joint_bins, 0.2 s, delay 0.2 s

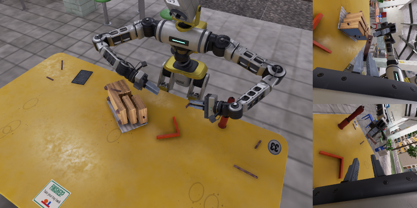R joints 76 48 -83 112 -49 31 -129, 406 17 260, 1 95 -32, 29 31 91, 32. L joints 65 77 -78 103 -20 63 -22, 384 201 239, -2 -96 -27, -30 -25 92, 10. Torso joints 390. Base. Camera 1108 380 1008, -61 -31 -73, -46 89 0

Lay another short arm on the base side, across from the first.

107 105 145 117 128 125 96 74 124 126 129 136 146 119 137 0 128 128 128 128
